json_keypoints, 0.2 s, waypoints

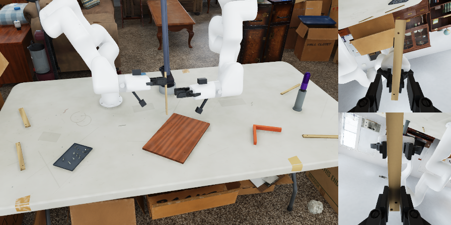R 368 -98 267, 0 100 -2, -95 -1 -33, 17. L 383 -9 207, 0 -100 0, 96 0 27, 40. Camera 1471 -266 861, -81 15 -56, 18 98 0
{"right": {"points": [368.0, -217.6, 269.7, 385.6, -97.5, 272.9, 350.6, -97.7, 260.8]}, "left": {"points": [382.9, 110.8, 207.7, 412.0, -9.3, 215.5, 353.9, -9.2, 199.1]}}

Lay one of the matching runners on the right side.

{"right": {"points": [365.5, -215.1, 270.0, 375.3, -95.1, 272.4, 355.7, -95.1, 266.8]}, "left": {"points": [381.8, 106.1, 207.2, 411.2, -13.8, 215.0, 353.0, -13.9, 199.1]}}
